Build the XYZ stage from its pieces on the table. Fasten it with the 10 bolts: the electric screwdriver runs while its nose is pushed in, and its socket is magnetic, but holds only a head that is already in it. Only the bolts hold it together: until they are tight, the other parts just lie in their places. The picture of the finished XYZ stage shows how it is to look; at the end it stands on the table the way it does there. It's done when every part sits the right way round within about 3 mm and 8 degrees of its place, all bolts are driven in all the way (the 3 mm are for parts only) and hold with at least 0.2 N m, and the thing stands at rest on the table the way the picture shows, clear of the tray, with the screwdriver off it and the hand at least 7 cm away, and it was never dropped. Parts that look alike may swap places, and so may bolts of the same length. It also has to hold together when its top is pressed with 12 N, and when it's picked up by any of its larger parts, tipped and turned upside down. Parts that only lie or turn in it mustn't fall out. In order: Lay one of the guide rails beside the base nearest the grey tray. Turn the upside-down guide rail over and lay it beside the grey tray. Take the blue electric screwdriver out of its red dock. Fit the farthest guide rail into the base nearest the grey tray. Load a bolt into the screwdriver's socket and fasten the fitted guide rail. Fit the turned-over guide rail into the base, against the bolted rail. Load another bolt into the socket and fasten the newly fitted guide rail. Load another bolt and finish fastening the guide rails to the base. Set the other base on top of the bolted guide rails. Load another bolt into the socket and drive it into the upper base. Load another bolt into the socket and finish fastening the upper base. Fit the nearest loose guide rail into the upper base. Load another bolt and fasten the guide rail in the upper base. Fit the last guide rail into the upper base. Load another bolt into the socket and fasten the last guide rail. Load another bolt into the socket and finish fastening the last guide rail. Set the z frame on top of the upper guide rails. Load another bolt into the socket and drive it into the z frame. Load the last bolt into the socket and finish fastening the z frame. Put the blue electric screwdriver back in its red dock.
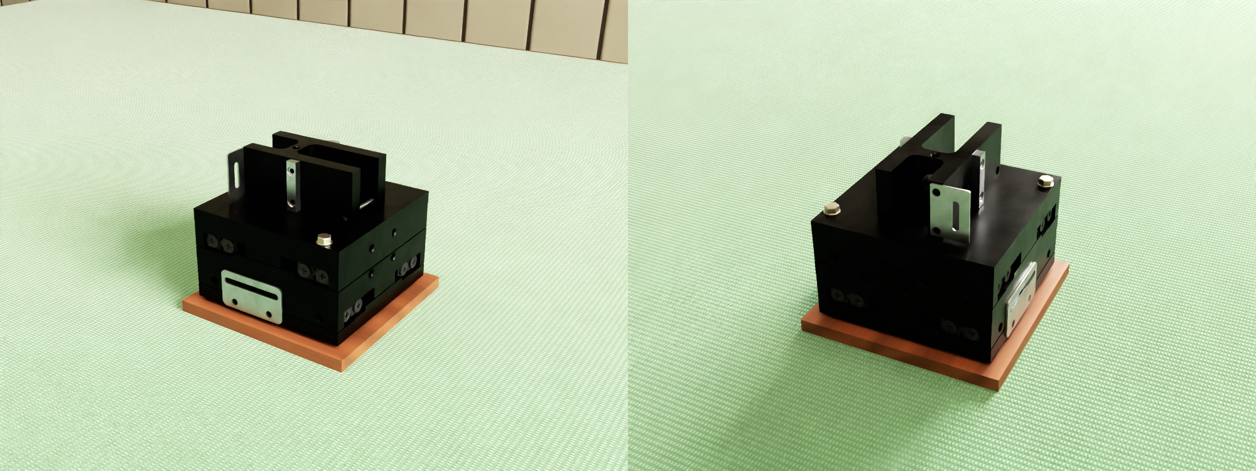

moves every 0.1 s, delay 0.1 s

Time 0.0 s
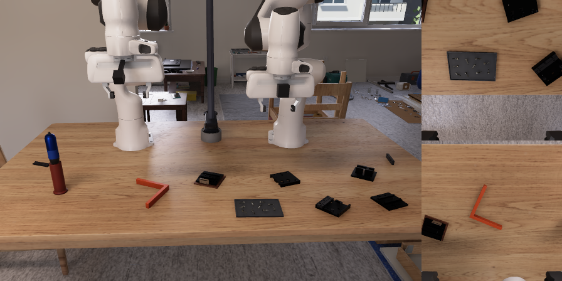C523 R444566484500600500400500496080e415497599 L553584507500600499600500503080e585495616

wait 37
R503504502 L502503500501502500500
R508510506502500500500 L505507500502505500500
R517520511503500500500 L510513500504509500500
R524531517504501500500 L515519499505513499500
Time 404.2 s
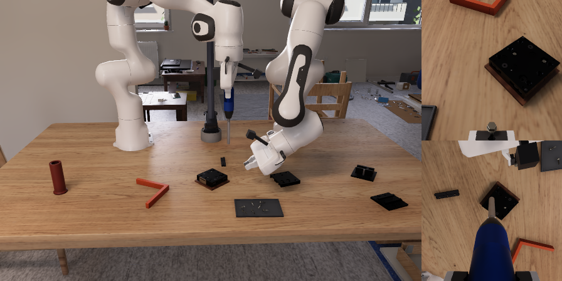C523 R517577536501600501486501401035e425497608 L529638523413549495494501600002e590509578

R507505498 L484484526499501529500
R502510499 L489489518500501520500
R500508500 L495495509500501511500
L498499503
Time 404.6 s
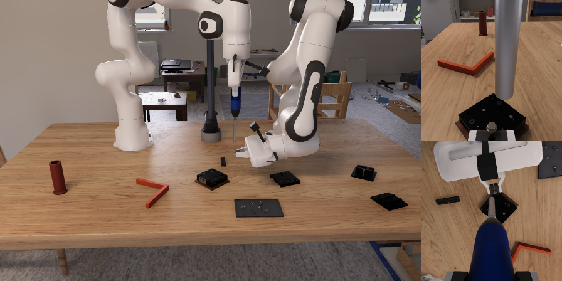C523 R521578535501600500486500401035e428497605 L522631534401512496496501600002e597514573

hold
hold
R500500500
hold
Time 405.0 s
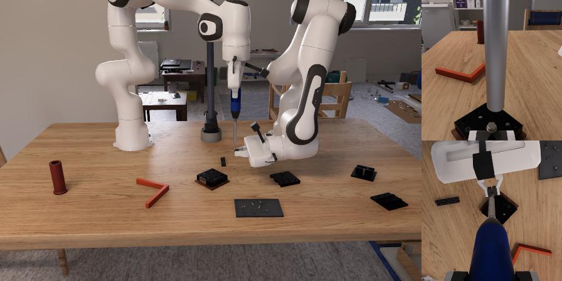C523 R521579535501600500486500401035e428497605 L521631535400508497497501600002e598515571

hold
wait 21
R500501499
R501505498
R501507499
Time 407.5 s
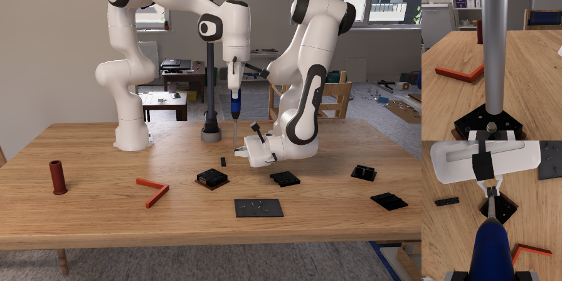C523 R522579535501600500486500401035e428497605 L521631535400508497497501600002e598515571

R500506500
R500503501 L500499500
R501503500
R501502500
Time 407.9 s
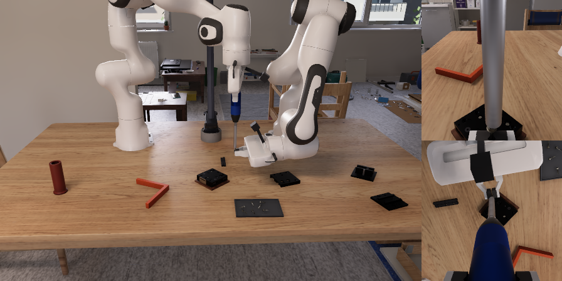C523 R522582535501600500486500401035e428498604 L521631535400508497497501600002e598515571

R500502500
hold
R499502500
hold
R499501499
R500501499
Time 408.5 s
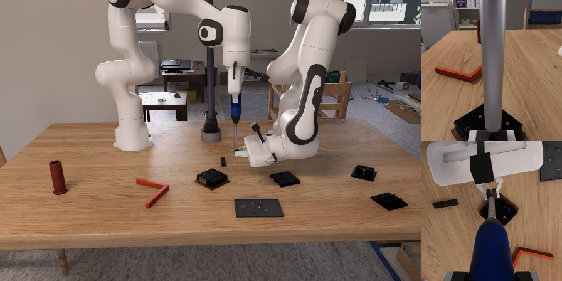C523 R522583535501600500486500401035e428498604 L521631535400508497497501600002e598515571

hold
R501502499499500500500
R501502500
hold
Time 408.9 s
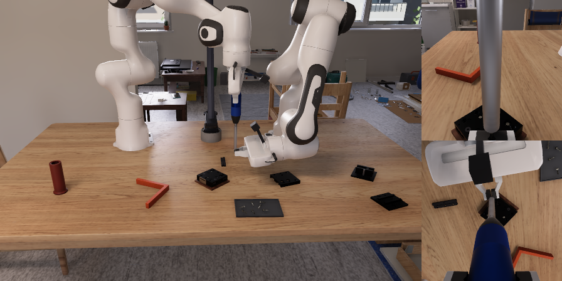C523 R522583534501600500486500401035e429498603 L521631535400508497497501600002e598515571

R500501501
R499501501
R499501501
hold
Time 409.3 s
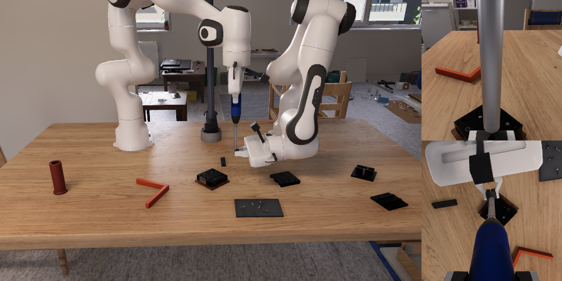C523 R522583535501600500486500401035e428498604 L521631535400508497497501600002e598515571

R500502500
R500504499
R500505499
R500506500
R499506501
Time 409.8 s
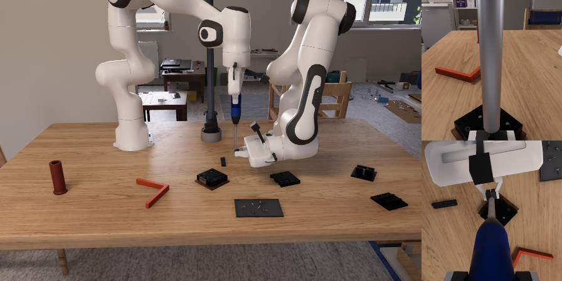C523 R522584535501600500486500401035e429498603 L521631535400508497497501600003e598515571

hold
R500503500
R500502500
R500501500
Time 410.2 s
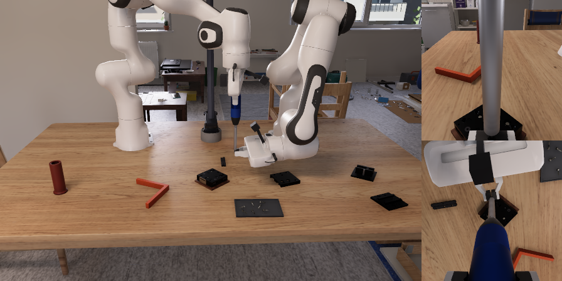C523 R522584535502600500487500401035e429498604 L521631535400508497497501600003e598515571

R500500500 L500499500
R499500499
R500500500
R500500500
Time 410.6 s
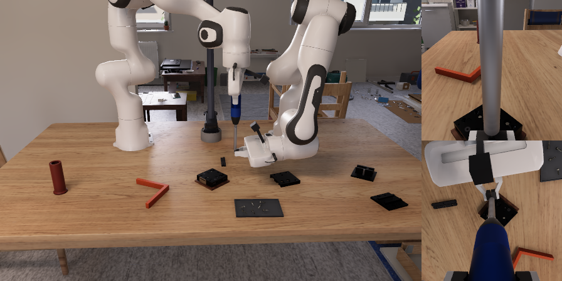C523 R522584535501600500486500401035e429498604 L521631535400508497497501600002e598515571

hold
hold
hold
L500499500
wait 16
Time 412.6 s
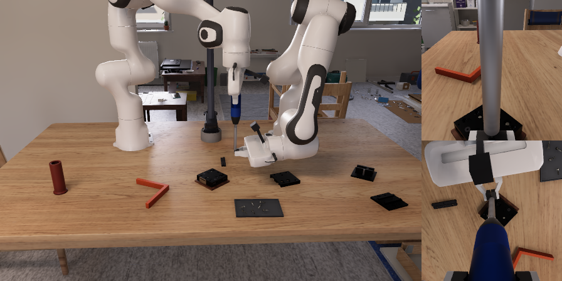C523 R522584535501600500486500401035e429498604 L521631535400508497497501600002e598515571

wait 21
L500500500500500500515
L500500500500500500510
hold
hold
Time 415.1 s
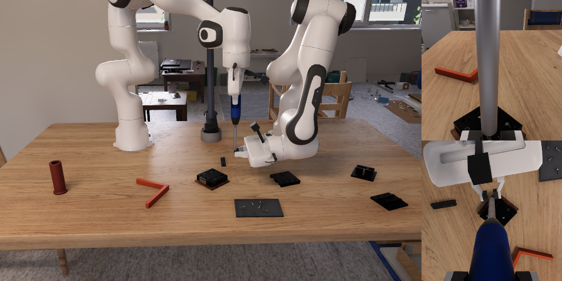C523 R522584535501600499486500401035e429498604 L521631535400508497497501600012e598515571

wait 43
R500498500
R500496500
R500491500 L500501501
R500485500 L500503501
R498485499 L500505501500499500500
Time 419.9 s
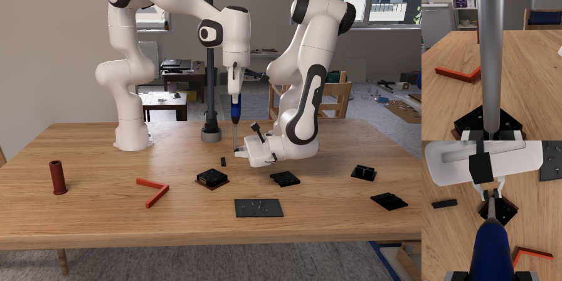C523 R522583535501600500486500401035e428498604 L521631535400508497497501600012e598515571

R495493498 L499505502501497498500
R489509496501500500500 L496505505501494494488
R482526493502500500500 L494506509501491490500
R477538491502500499500 L493507513502488488500
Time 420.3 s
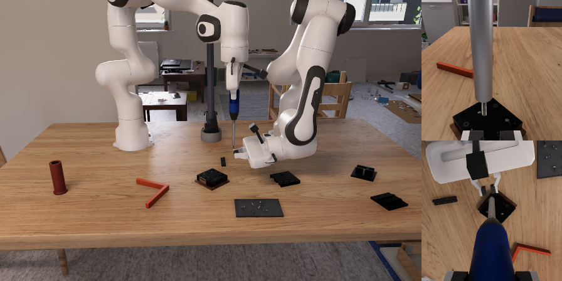C523 R519581534501600500487500401035e427497605 L521633536401512492492500600012e597515572

R476542492502500499500 L494507515502487487500
R480537493 L494506518503487486500
R487528495 L495505519503487487500
R495518498 L497505518503489489500
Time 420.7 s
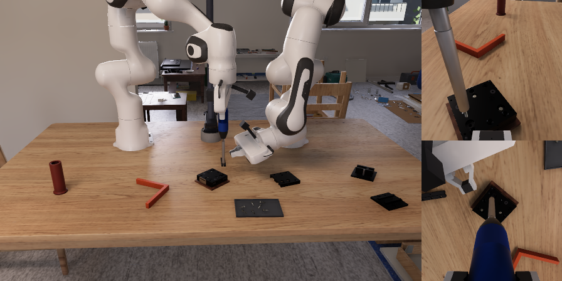C523 R510597530502600503487503401035e427498602 L518636542408530475474500597000e589508580

R500511500501500500500 L499504512502493493500
R501506500 L499502506501497497500
R500501499500500500500
hold
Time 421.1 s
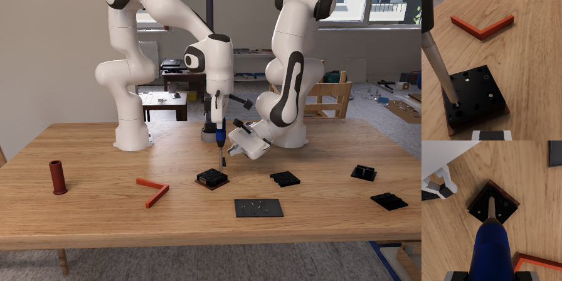C523 R509604530502600504487504401035e428499599 L517638547415541466463501593000e584505586

R500499500
hold
hold
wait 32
R500501500
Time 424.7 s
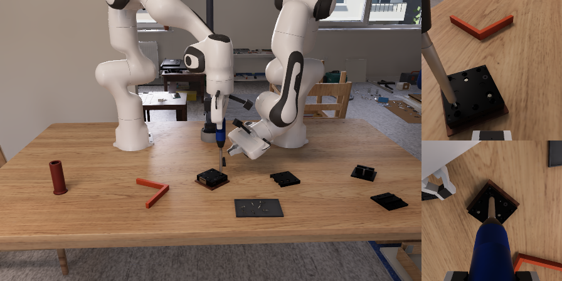C523 R509604530502600503487504401035e428499599 L517638548415541466463500593000e584505586

R500503499
R499504500
R499503500
R500502500
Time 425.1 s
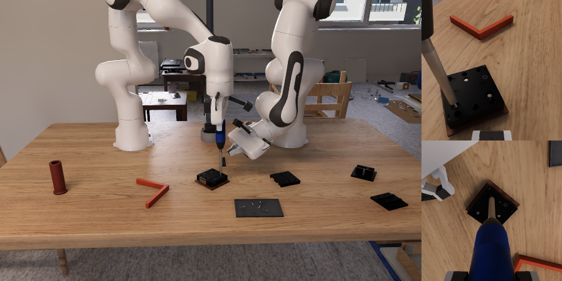C523 R509605530502600503487504401035e429499599 L517638548415541466463500593000e584505586

R500502499
R500501500
R499501500
R499500499
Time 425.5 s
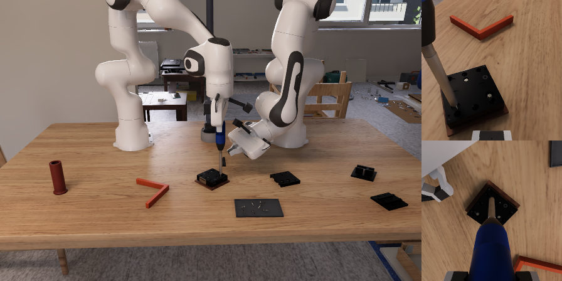C523 R509606529502600503487504401035e429499598 L517638548415541466463500593000e584505586

hold
R501499499
R503499500
hold
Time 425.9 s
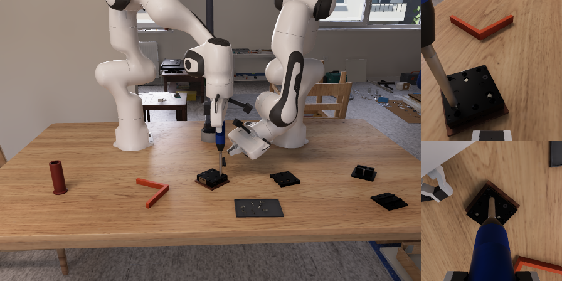C523 R509607529502600504486504401035e429499598 L517638548415541466463500593000e584505586

R502498501499500500500
R500499502
R499499503
hold
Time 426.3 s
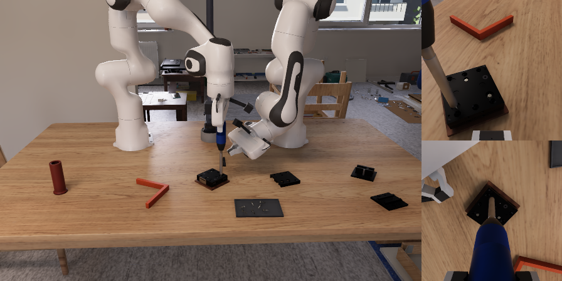C523 R509606530502600503487503401035e429499598 L517638548415541466463500593000e584505586

R498499501
R498500499
hold
R500500499
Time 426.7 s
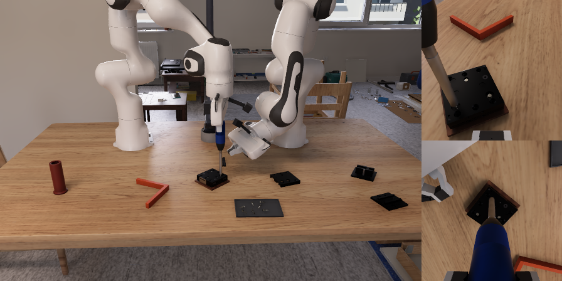C523 R508606530503600503486503401035e429499599 L517638548415541466463500593000e584505586

R501500500
R501501500
hold
hold
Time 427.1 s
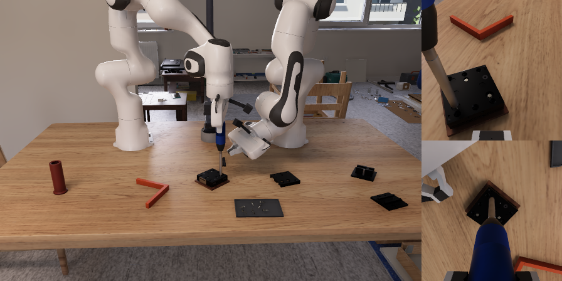C523 R509607530502600503487503401035e429499598 L517638548415541466463500593000e584505586

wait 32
L496503499
L492506497
L486510495
L481513493
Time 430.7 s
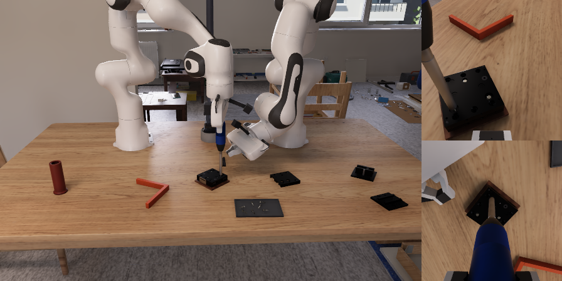C523 R509607530502600503486503401035e429499598 L515639547415541466463500593000e584506584

L478515492
L479514491
L483512492
L488511494
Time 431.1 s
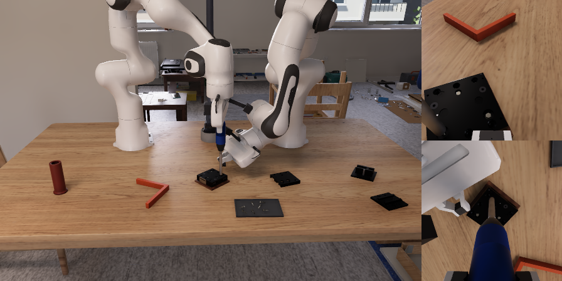C523 R509607530502600503487503401035e429499598 L506645543415540466463500593000e583513573

L493508497
L497506499
L499504499
L500503500
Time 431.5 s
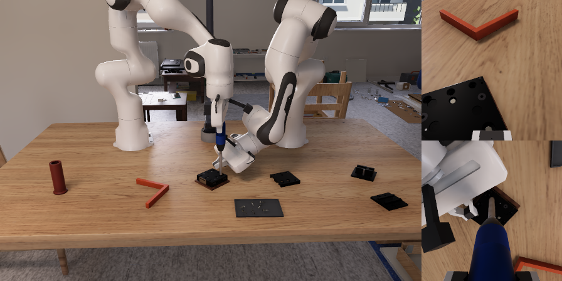C523 R509607530502600503486503401035e429499598 L503649542415540466463500593000e581518569

L500502500
hold
L500501500
L500501500
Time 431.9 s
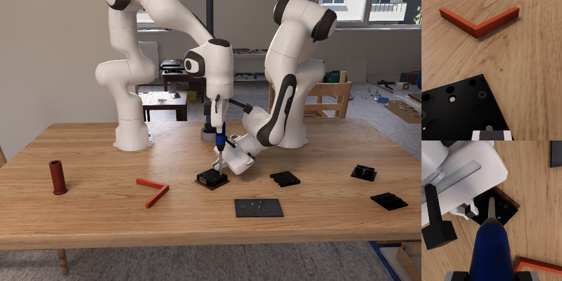C523 R509607530502600503486503401035e429499598 L503650542415541466463500593000e581519568

L500501500
hold
hold
L500501500
hold
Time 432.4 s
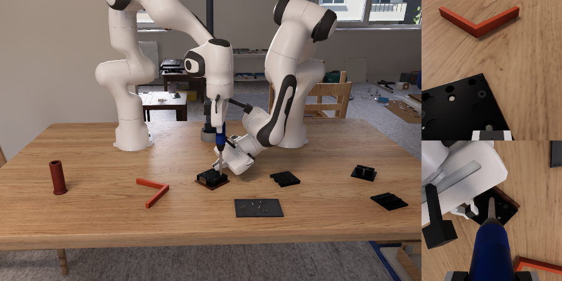C523 R509607530502600503487503401035e429499598 L503650542415541466463500593000e581519568

L500501500
L500502500
hold
L500503501
L500503501501500499500
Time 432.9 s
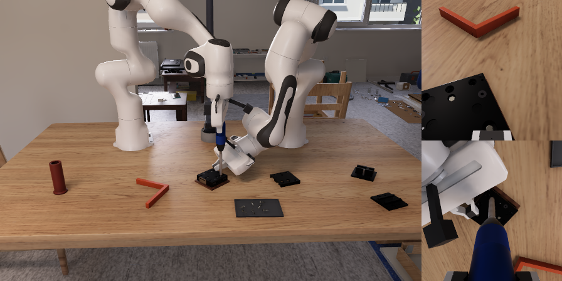C523 R509607530502600503486503401035e429499598 L503650542415540466463500593000e581519567

hold
hold
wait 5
R500500500
R500503500
